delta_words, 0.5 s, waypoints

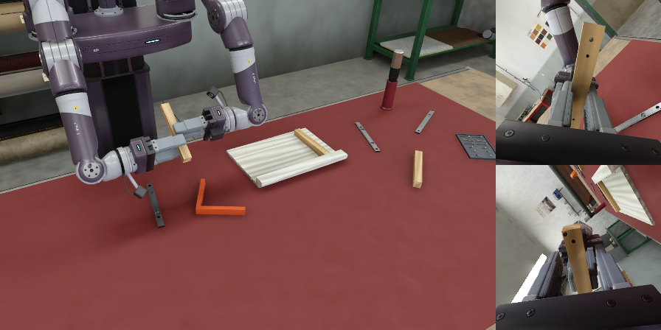R -170 607 936, 88 -1 48, -24 87 44, 48. L -176 586 974, -88 -1 -47, -24 87 44, 20. Base. Camera 1543, 1 58 81, 100 -1 0

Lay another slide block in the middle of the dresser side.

R left 23 near 18 cw 1 tipleft 1 L right 37 down 3 away 2 tipaway 2 ccw 7 tipright 4 close 20 B500500500
